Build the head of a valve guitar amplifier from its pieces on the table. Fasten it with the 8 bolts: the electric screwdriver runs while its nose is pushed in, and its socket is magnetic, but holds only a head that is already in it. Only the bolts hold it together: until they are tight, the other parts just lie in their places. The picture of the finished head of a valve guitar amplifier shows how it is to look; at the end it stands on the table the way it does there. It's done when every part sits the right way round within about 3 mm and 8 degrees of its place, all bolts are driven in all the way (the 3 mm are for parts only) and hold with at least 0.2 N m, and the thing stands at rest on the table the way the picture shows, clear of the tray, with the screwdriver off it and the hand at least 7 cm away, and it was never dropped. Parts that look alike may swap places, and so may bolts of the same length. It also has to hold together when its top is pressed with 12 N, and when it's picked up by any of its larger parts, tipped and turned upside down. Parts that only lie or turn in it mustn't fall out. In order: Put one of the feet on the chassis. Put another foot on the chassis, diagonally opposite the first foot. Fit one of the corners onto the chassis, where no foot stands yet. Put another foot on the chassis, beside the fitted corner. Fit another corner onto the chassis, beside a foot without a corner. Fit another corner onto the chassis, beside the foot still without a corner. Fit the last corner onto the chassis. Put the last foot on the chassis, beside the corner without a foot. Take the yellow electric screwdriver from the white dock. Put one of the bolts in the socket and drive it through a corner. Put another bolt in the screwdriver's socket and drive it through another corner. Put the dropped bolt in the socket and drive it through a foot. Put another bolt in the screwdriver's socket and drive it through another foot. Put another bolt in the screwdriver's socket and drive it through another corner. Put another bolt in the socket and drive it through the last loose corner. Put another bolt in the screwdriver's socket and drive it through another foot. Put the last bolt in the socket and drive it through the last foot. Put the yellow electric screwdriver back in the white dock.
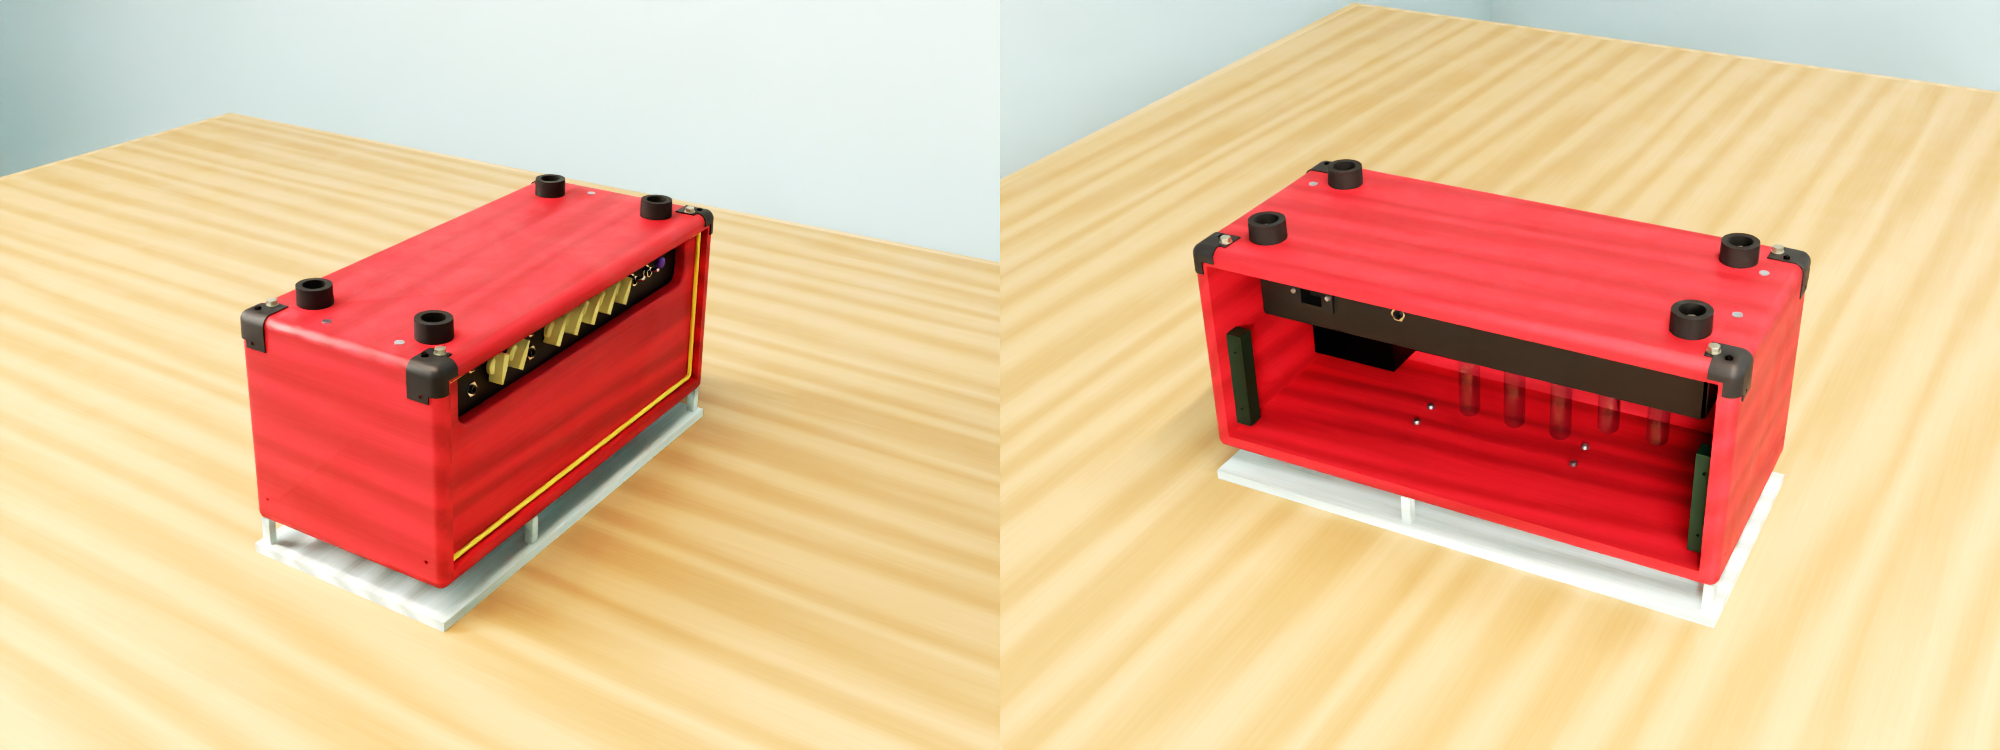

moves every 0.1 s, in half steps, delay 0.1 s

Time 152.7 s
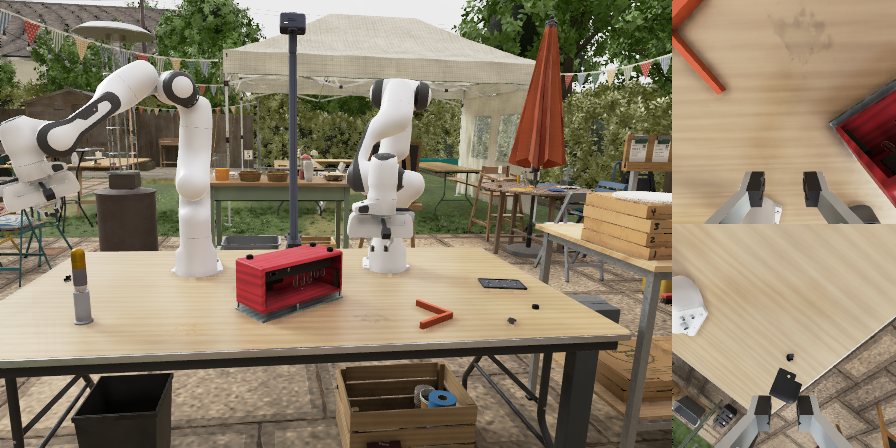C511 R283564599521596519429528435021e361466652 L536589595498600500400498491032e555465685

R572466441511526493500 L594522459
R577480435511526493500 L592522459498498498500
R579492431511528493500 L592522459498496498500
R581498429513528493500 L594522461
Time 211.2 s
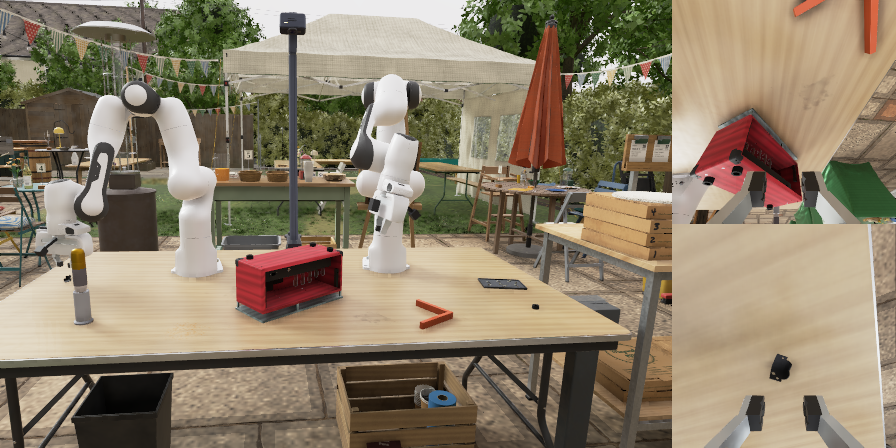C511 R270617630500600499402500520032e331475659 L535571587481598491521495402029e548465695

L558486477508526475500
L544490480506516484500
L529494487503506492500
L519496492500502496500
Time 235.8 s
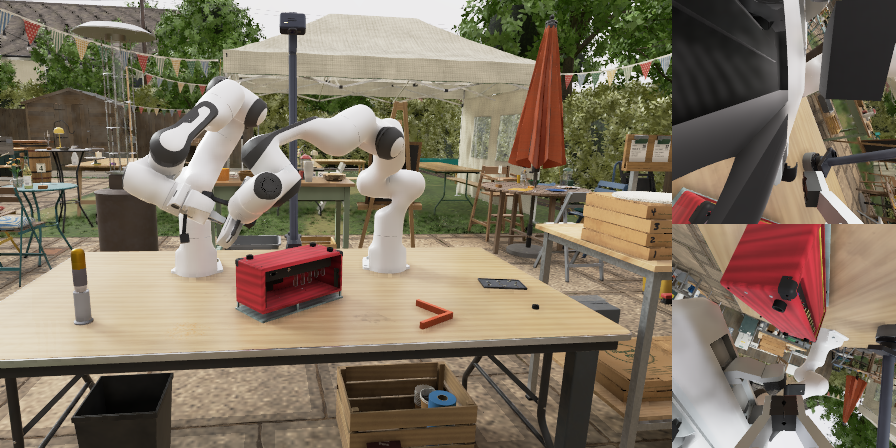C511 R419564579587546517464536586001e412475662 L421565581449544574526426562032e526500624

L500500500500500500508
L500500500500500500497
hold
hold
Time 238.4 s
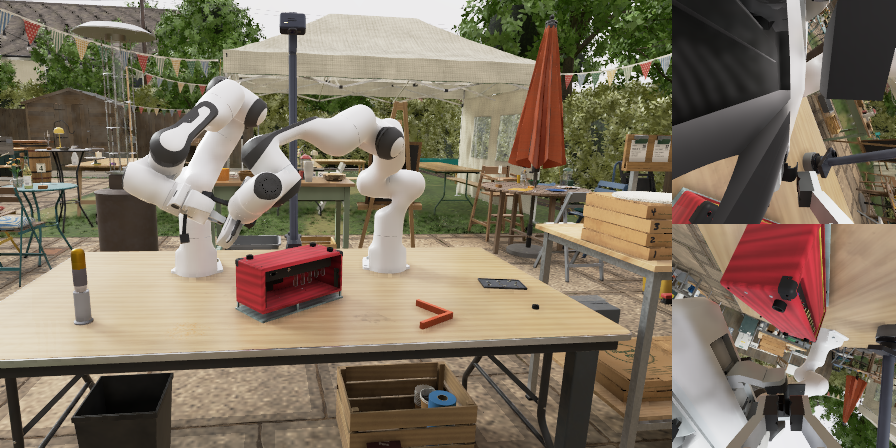C511 R419564579587546517464536586009e412475662 L421565581449544574526426562021e526500624

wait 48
R496498500 L502498496
R484494498 L511492489
R470486495e495498487 L524490482494502501500
R457478492 L540488484482506504500
R441474488498498502500 L551492495469514507500
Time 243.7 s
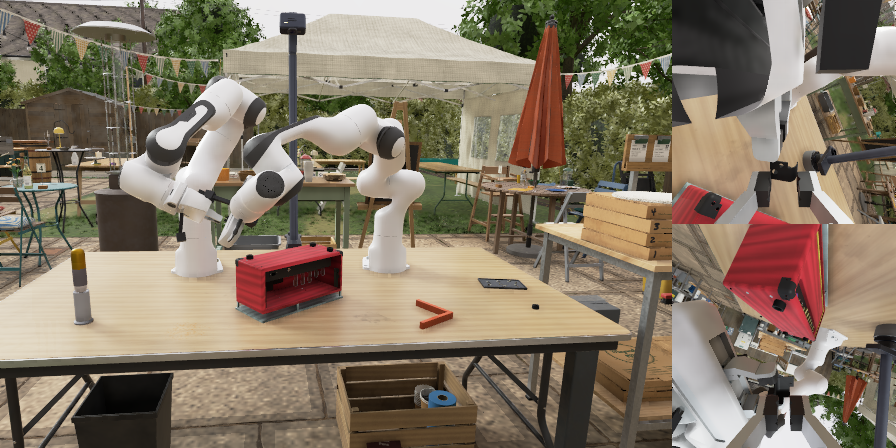C511 R416563578587546517464536586009e412475661 L424563579449545573527427563021e527500624

R423480483491496507500e480492474 L552496503459522510500
R410488479482490516500 L547500511451528509500
R404494475473484530500e498500482 L545500510449530507500
R402498471466480537500 L545498510449534505500
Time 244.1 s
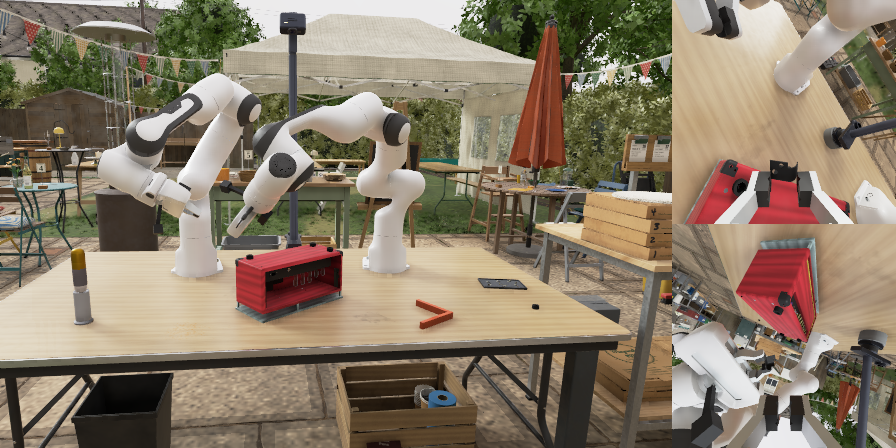C511 R400559575584552516459540582009e408473656 L434563579455561565542451576021e532489631

R400498470464474541500e515508489 L549502511449536503500
R398500470466472543500 L549502515452538501500
R402502471468470545500e517510492 L549502517454540500500
R404502471470468545500 L547502517456542498500
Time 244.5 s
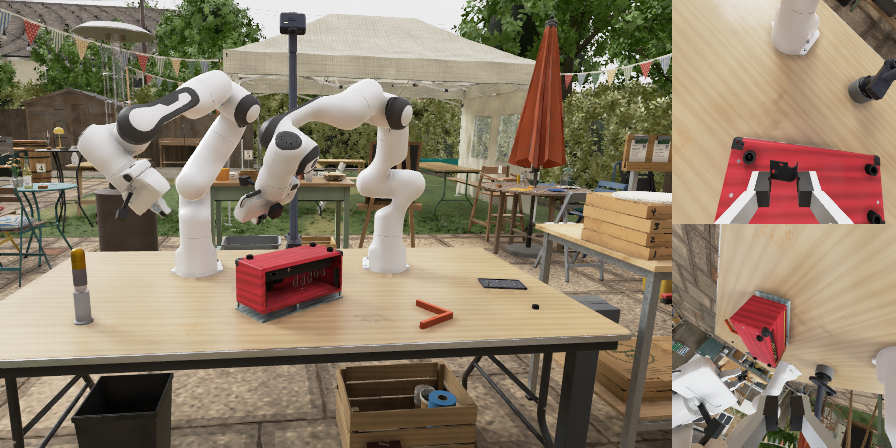C511 R379558569563577513434544562009e409474653 L445563582467581548564482575021e534479644

R404504473471466547500e519512492 L549504517458544494500
R402504475475464548500 L548506519459544492500
R400502474479464548500e517512486 L547504517461546490500
R400500476482466544500 L545500516463544486500
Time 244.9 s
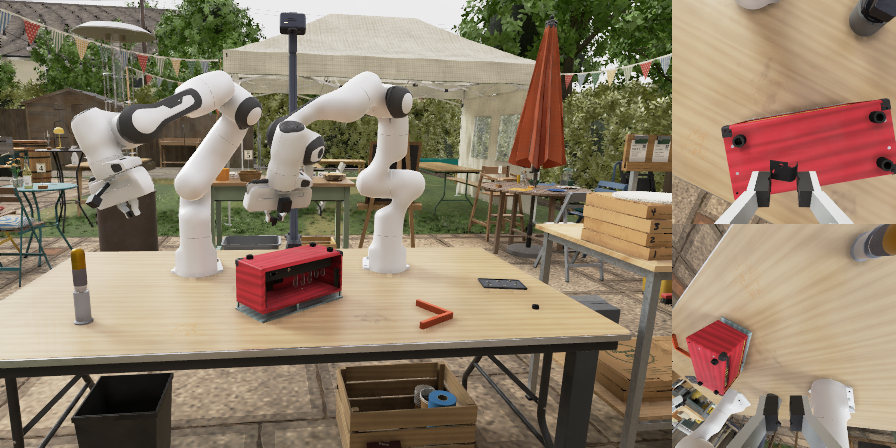C511 R358559563532594507410528534009e411475651 L455564586481594528585501552021e536471658

R409500481486470537500e506508480 L545500514467540485500
R425500485491478529500 L541500514473536487500
R441502488494488520500 L539504514483526490500
R457502492497494510500 L533504513489516493500
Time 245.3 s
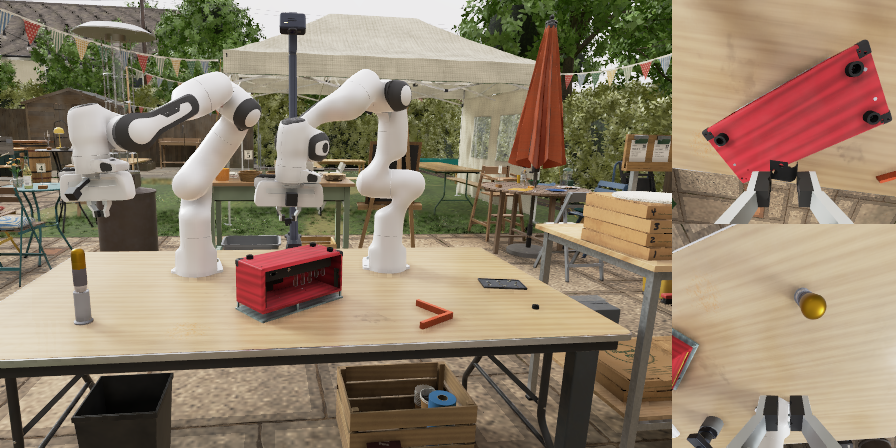C511 R338559559506600502401505511009e411476647 L465564589496600507597503522021e537467671

R472504495 L525502508494508495500
R484502496 L514500501498504498500
R492502499500500502500 L501500488500504498500
R498502500 L489504473502508500500
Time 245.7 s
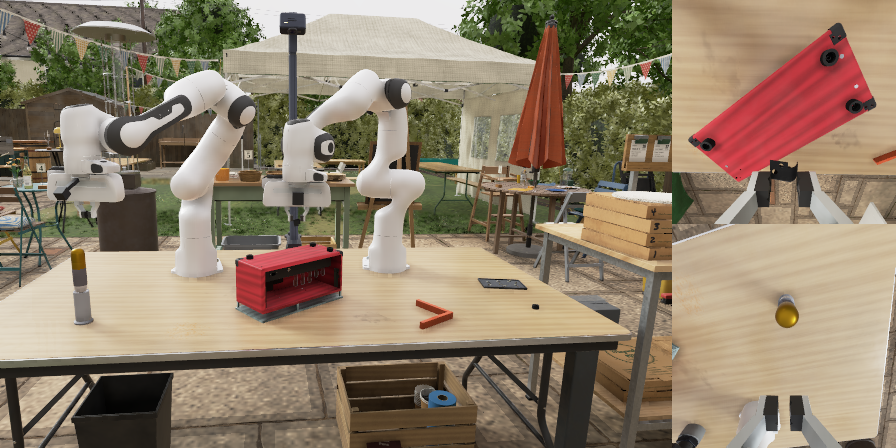C511 R331560558502600501400501508009e407475644 L470565591500600502599500514021e538466677

R500502500 L478506458504516500500
L471508445506528503500
L466512434509542507500
L463514426511552509500
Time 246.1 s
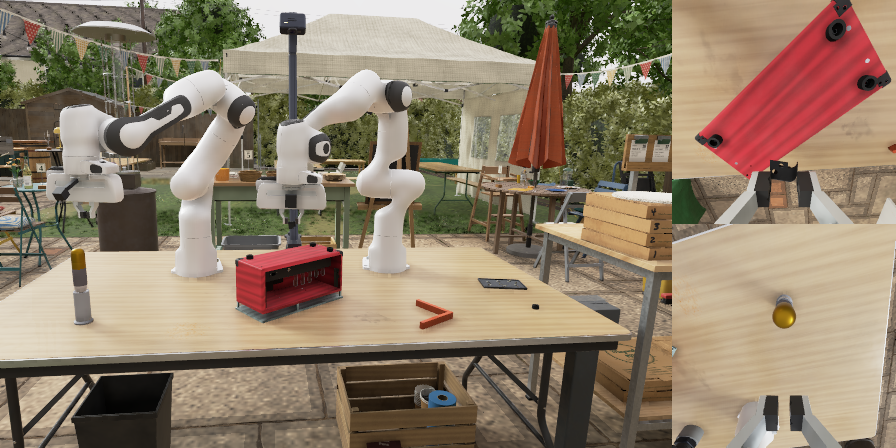C511 R331560558501600501400501508009e408475644 L466566583500600504600500501021e537468666

L461516422511556509500
L459518422511558511500
L461520422511558513500
L463520424511552513500
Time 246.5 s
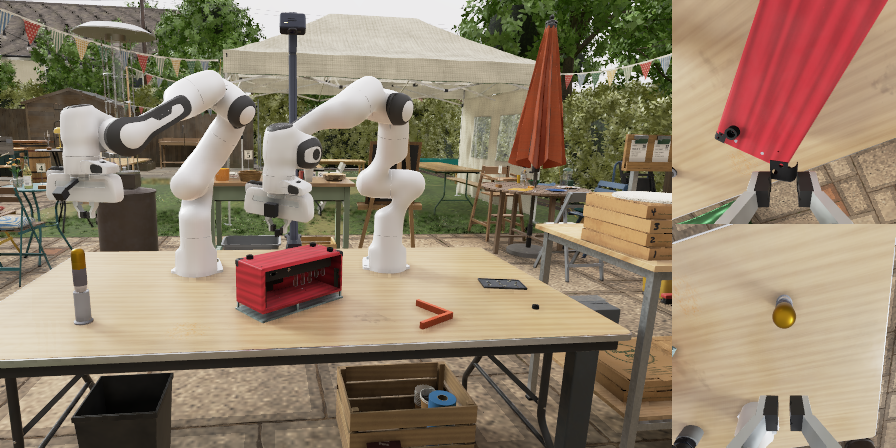C511 R331560558501600501400501508009e408475644 L458569566497599514591508460021e535478644

L462524432509544513500
L467530445505534511500
L477534466501520506500
L486530483500508502500
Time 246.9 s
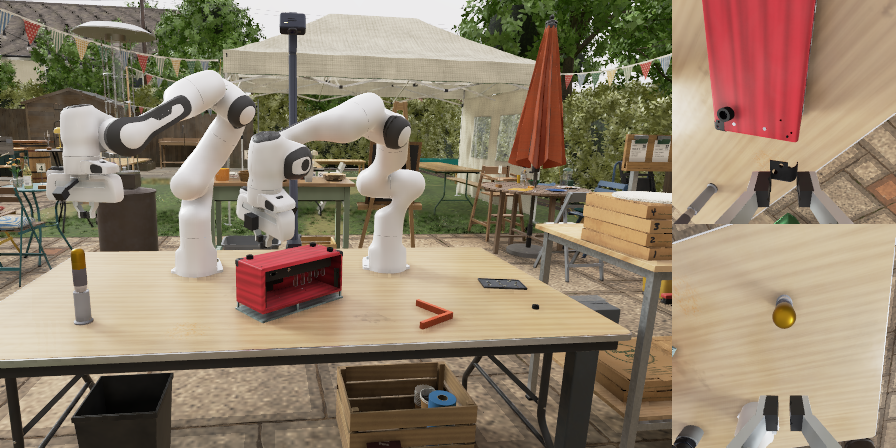C511 R331560558501600501400501508009e408475644 L451574551494597522571520432021e531494627

R500500500 L495522493500502502500
L498514500
L500508502
L500506502
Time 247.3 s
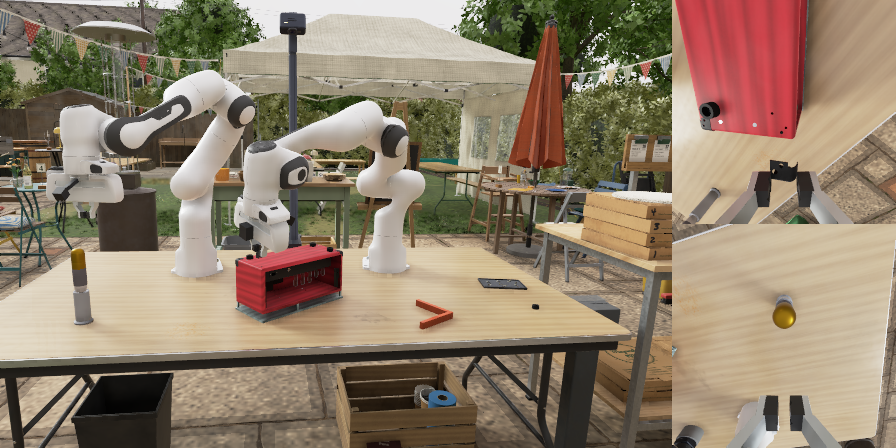C511 R331560558501600501400501508009e407475644 L449579549494597523568521430021e530499624

hold
hold
hold
hold
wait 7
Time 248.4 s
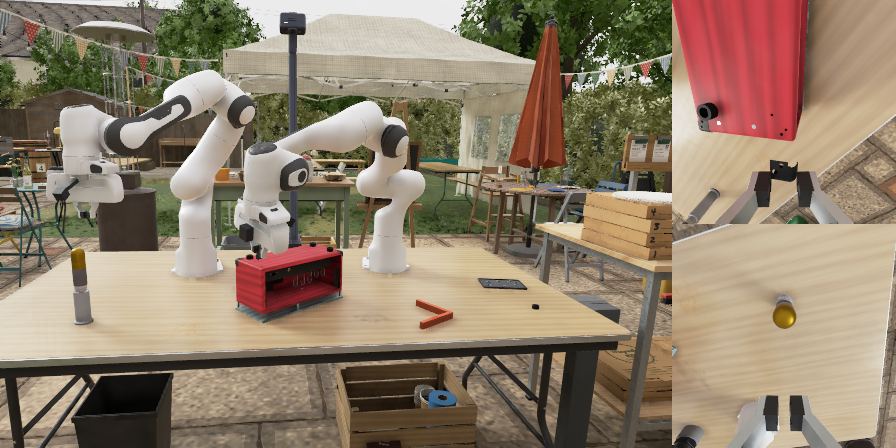C511 R331560558501600501400501508009e407475644 L449580549493597523568521430021e530499624

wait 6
L500502500
L502512502500500498500
L502522504
L501530506500500498500
L501530506500500498500
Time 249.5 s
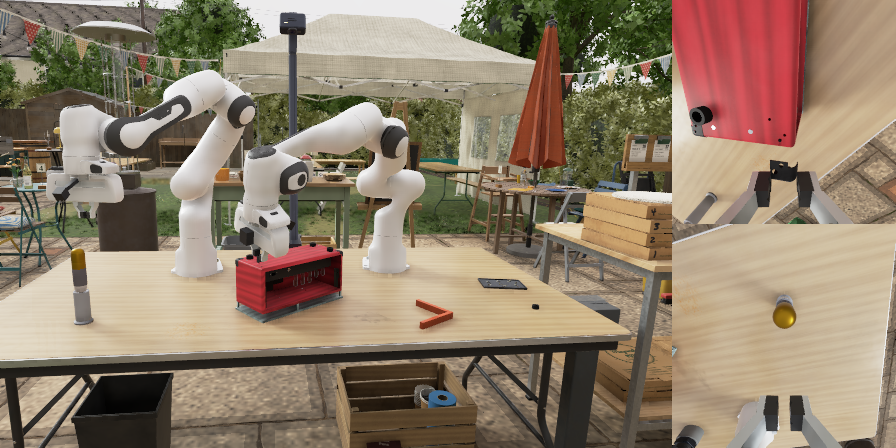C511 R331560558501600501400501508009e407475644 L450583550494597523568520430021e530499624

L501528506502500496500
L502522504
L500516504
L500514504
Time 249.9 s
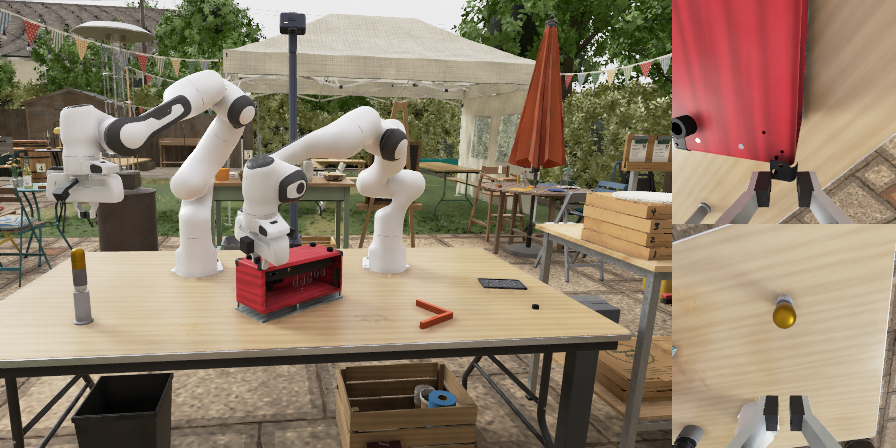C511 R331560558501600501400501508009e407475644 L450589551496597524569520430021e529501623

L499512506
L502508504
L502504502
L500504502
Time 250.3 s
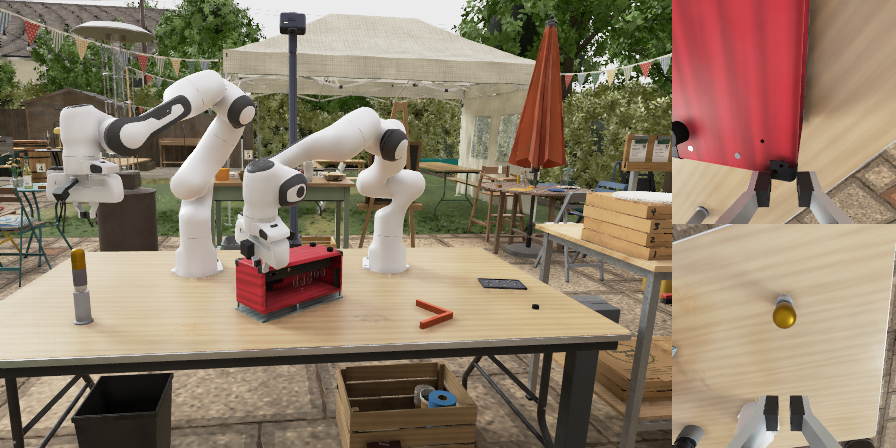C511 R331560558501600501400501508009e407475644 L450591552496597524569520430021e529501622

hold
hold
hold
hold
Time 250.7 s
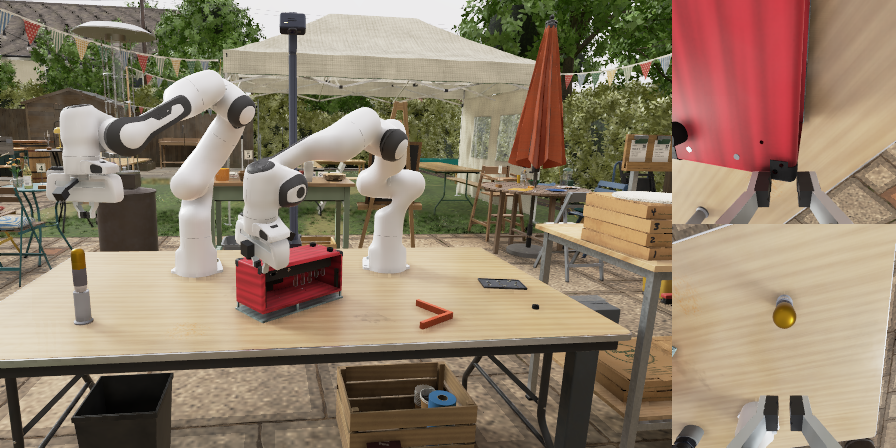C511 R331560558501600501400501508009e407475644 L450591552496597524569520430021e529501622

hold
hold
hold
hold
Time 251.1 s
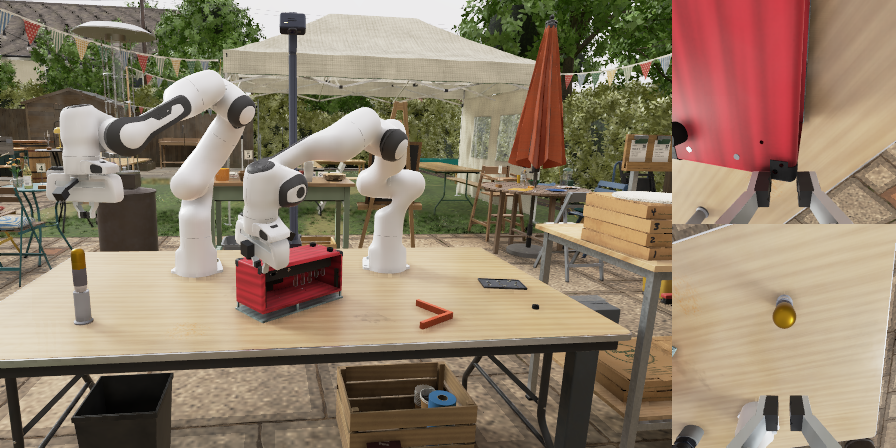C511 R331560558501600501400501508009e407475644 L450591552496597524569520430021e529501622

hold
hold
hold
hold
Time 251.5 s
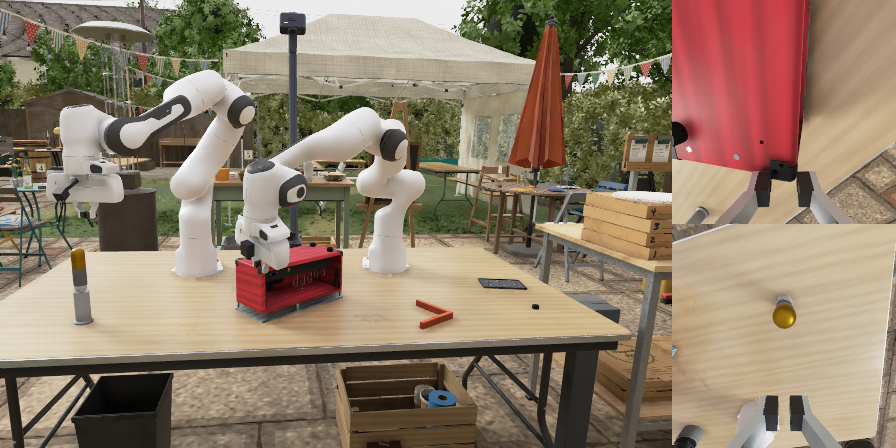C511 R331560558501600501400501508009e407475644 L450591552496597524569520430021e529501622

hold
hold
hold
hold
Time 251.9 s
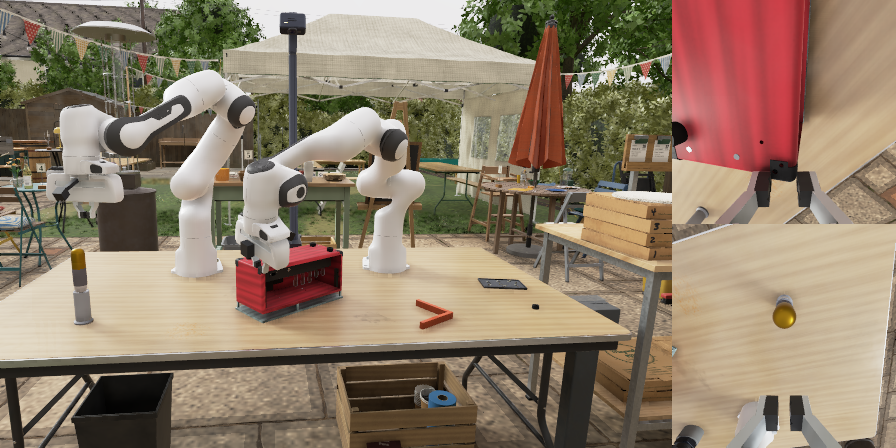C511 R331560558501600501400501508009e407475644 L450591552496597524569520430021e529501622

hold
hold
hold
L500500502500498500514
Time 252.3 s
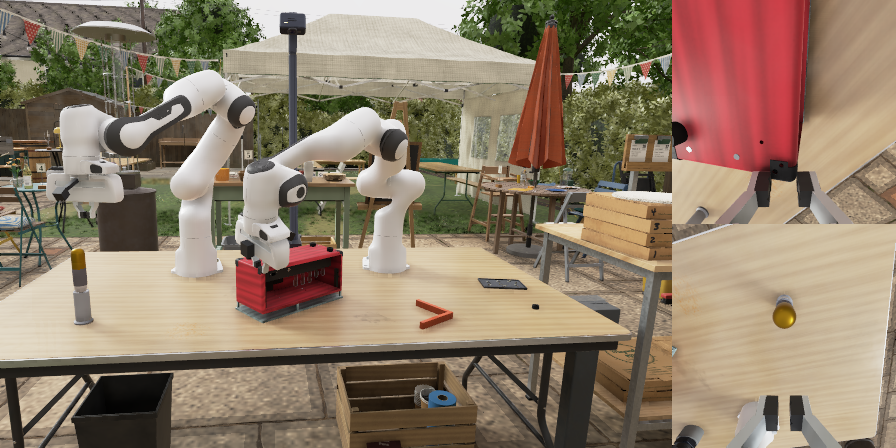C511 R331560558501600501400501508009e407475644 L450591552496597524569520430021e529501622

L500500502500498500508
hold
hold
L500500500
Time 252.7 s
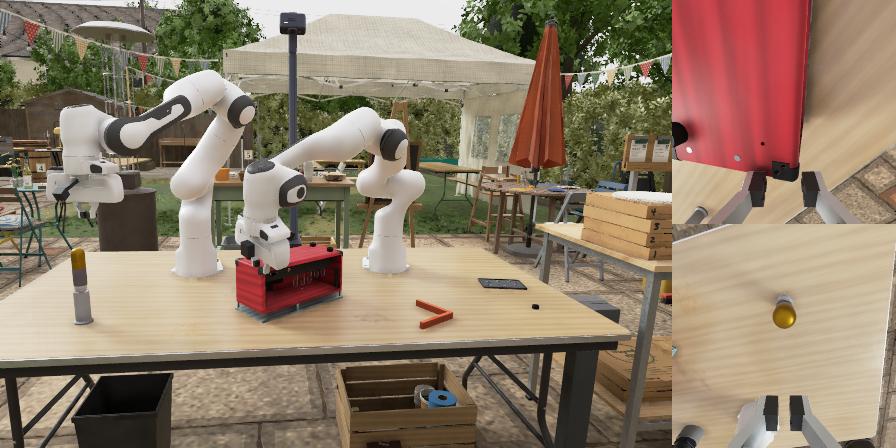C511 R331560558501600501400501508009e407475644 L450591552496597524569520431029e529501623

hold
hold
hold
hold
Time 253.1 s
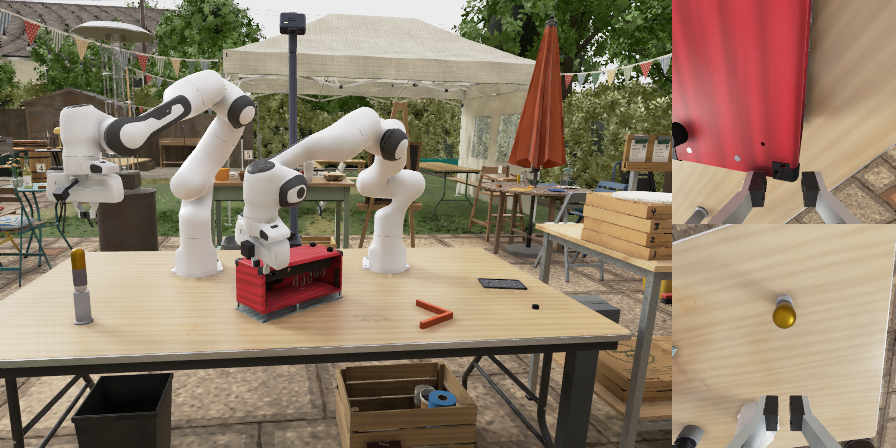C511 R331560558501600501400501508009e407475644 L450591552496597524569520431029e529501623

hold
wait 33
L500490500
L500476500500500500503
L514464501
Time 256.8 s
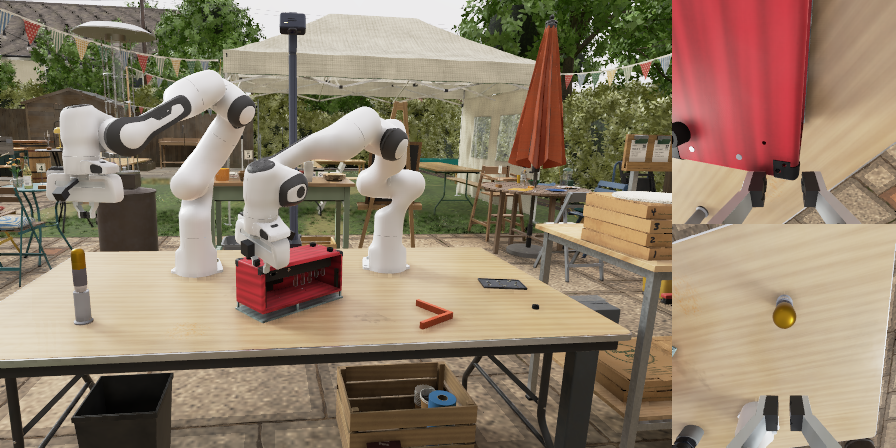C511 R331560558501600501400501508009e407475644 L450590552496597524569520431029e529501623

L536462505500496498500
L563470510500490496500e527452531
R500500500 L585486514500484496500
L599502515501474494500
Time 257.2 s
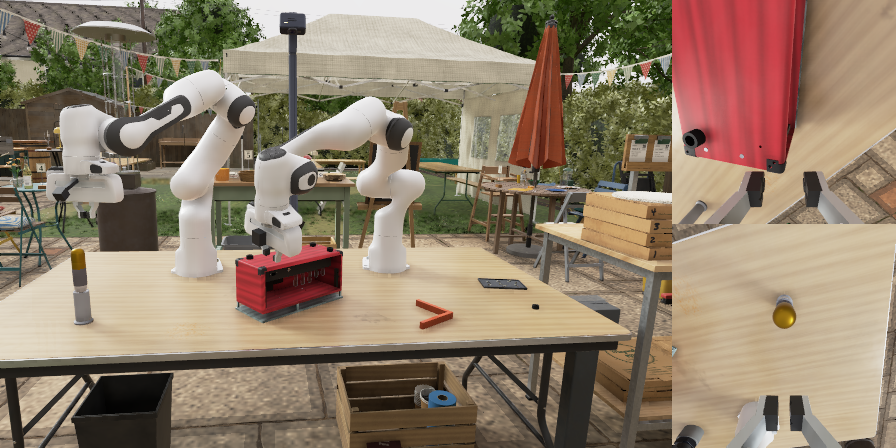C511 R331560558501600501400501508009e407475644 L459583554497597523573518434032e533494627

L605514518501466492500
L603516520499460490500
L603518518499452488500
L601518516499444488500
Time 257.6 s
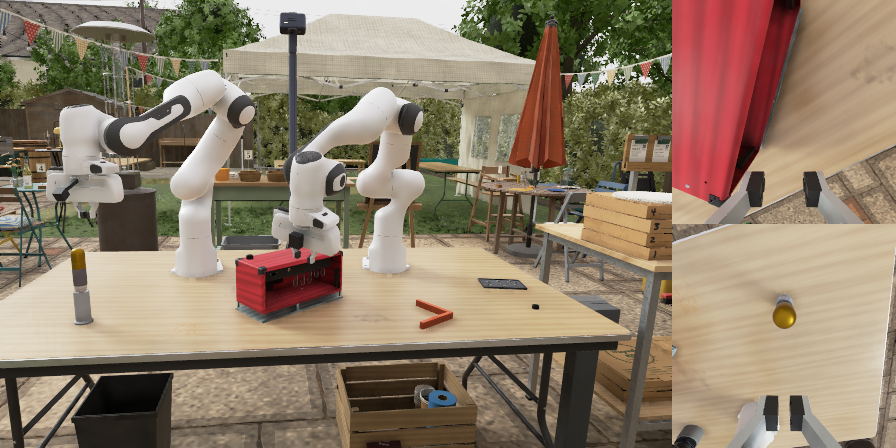C511 R331560558501600501400501508009e407475644 L481586558497598522589513456032e541484636

L603516516499440486500
L605512516499438486500
L603512520499438486500
L604512522499438488500
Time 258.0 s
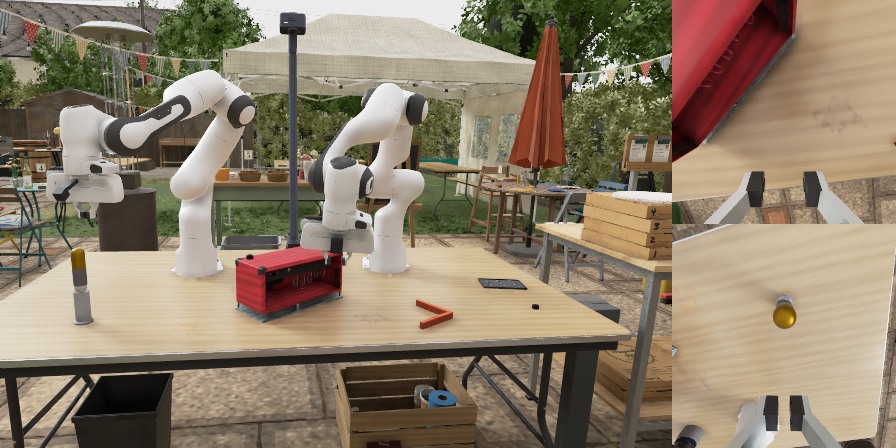C511 R331560558501600501400501508009e407475644 L503589561497598520600503501032e546477644

L604512524499440488500
L607512520497438488500
L605512516497438488500
L605512514499438490500
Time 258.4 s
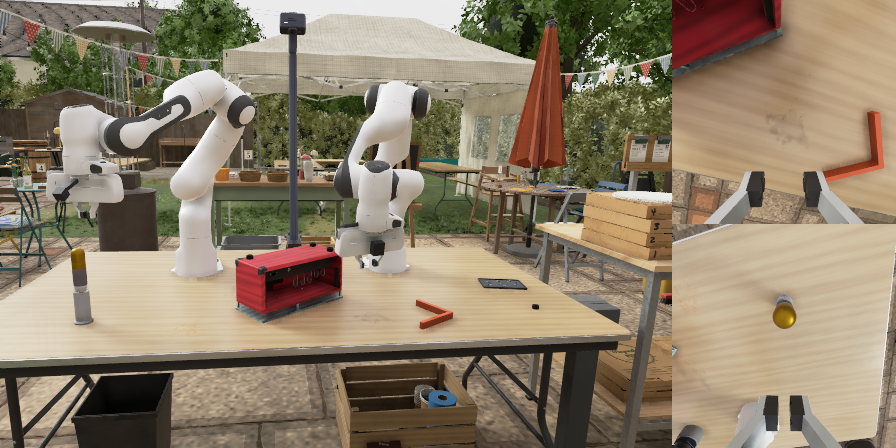C511 R331560558501600501400501508009e407475644 L526592566496599517588495547032e549473651

L601512518499440490500
Re508504497 L601514518497438490500
L599514517497438490500
L603514520499438490500
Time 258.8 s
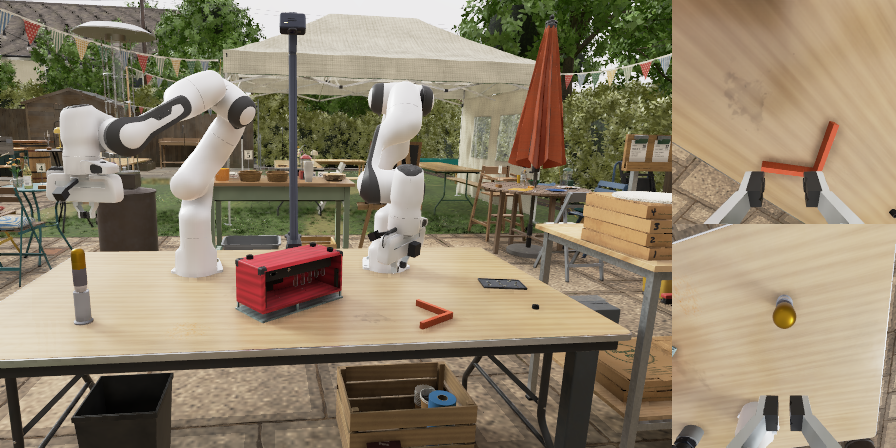C511 R331560558501600501400501508009e408475644 L548595569496599514556491582032e552471655

L602514522499438492500
L605516520497438492500
L601518518497438492500
L599518515497438492500
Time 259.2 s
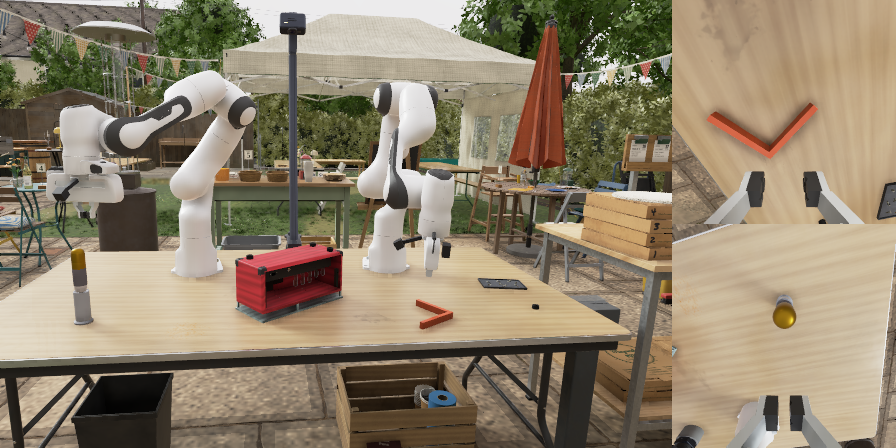C511 R331560558501600501400501508009e408475644 L570598573496599510512490599032e556471657

L601514516497438494500
L601512518497438494500
L601512520497436494500
L603512520498436496500
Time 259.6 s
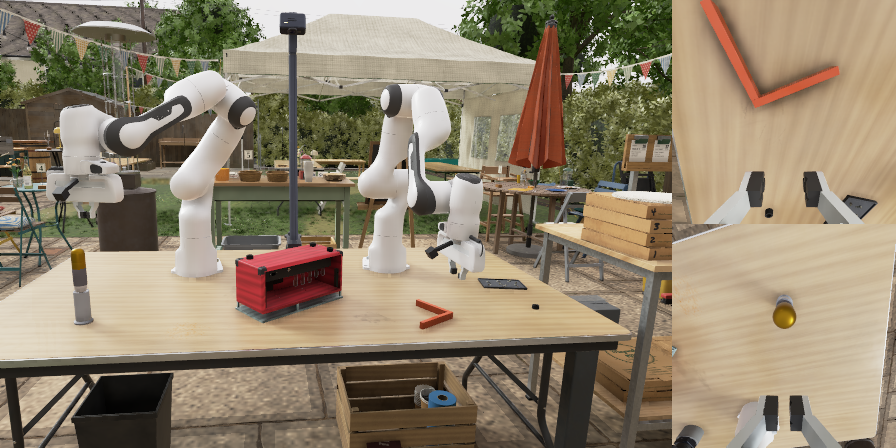C511 R331560558501600501400501508009e408475644 L592601576497600506464493593032e562472655

L605510518496438496500
L605510518496438496500
L601510518496440496500
L603510518496444496500
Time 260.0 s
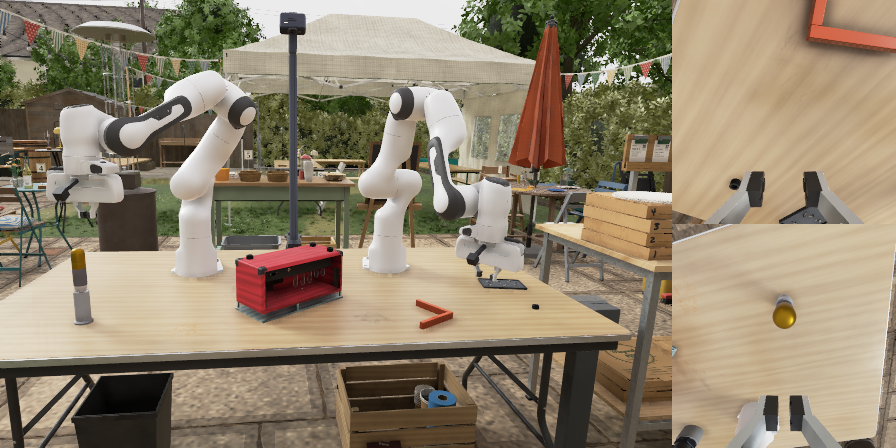C511 R331560558501600501400501508009e408475644 L614604580497600503425496566032e568474653

L603512518496448498500
L605516520498456498500
L602516522498464498500
L596520521498474498500
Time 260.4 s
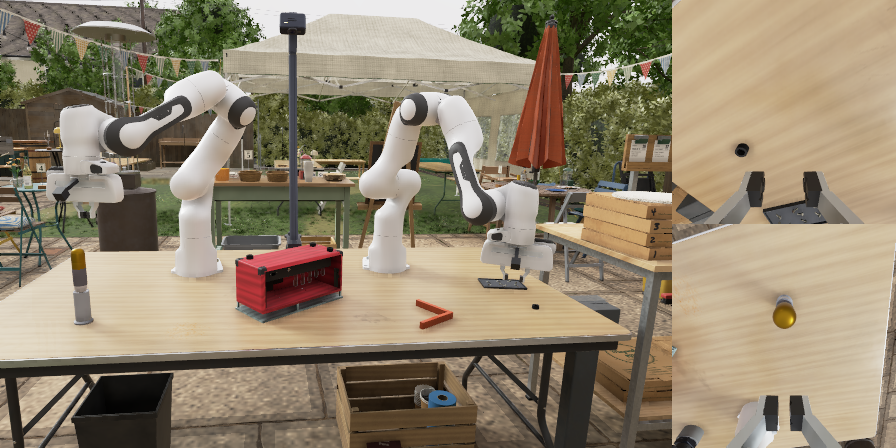C511 R331560558501600501400501508009e408475644 L637607584498600500406498534032e575478649

L591524517498480498500
L567532512498488500500
L539536510
L516532504500500498500
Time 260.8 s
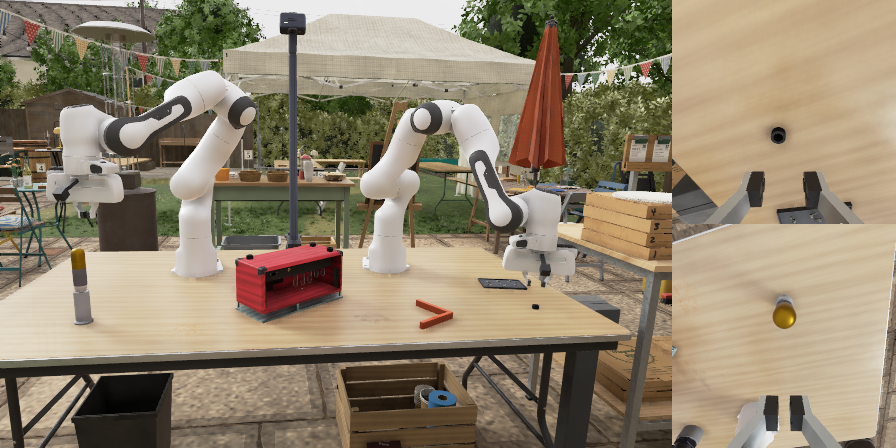C511 R331560558501600501400501508009e408475644 L654612588498600499402498521032e584485645

L504522498500500498500
L500512496
L500508498
L500504498
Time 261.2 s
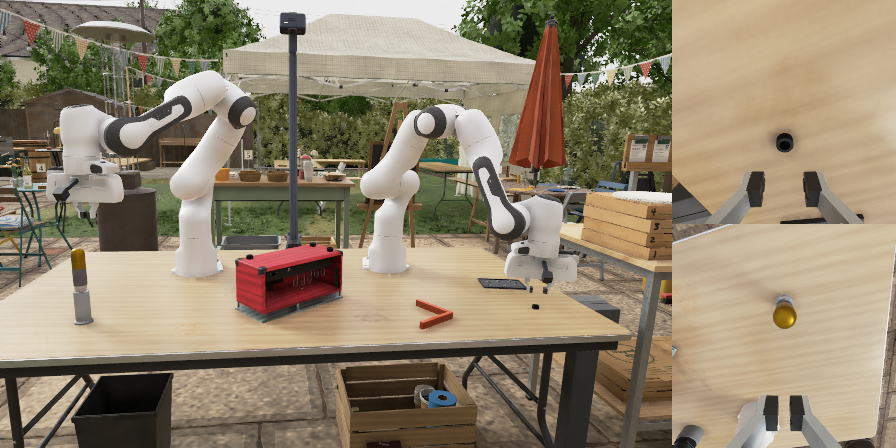C511 R331560558501600501400501508009e408475644 L655617588498600499402499521032e587488643

hold
hold
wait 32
L500506500
L498516502e499508490
